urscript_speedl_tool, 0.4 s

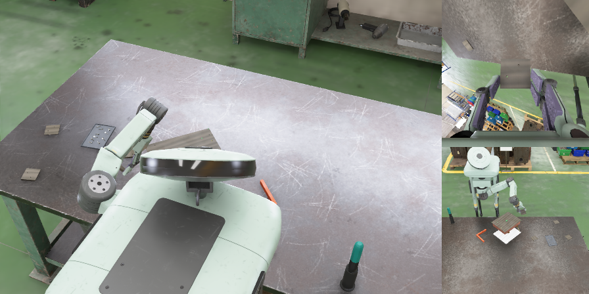R -360 1234 1226, -54 83 -13, 76 42 -49, 58. Base. Camera 1448, -1 69 73, 100 1 0

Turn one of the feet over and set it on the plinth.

speedl(in_tool([0.034, 0.103, -0.191, -0.07, 0.44, -0.60]), a=5)
rq_move(150)
set_base([0.000, 0.000, 0.000])
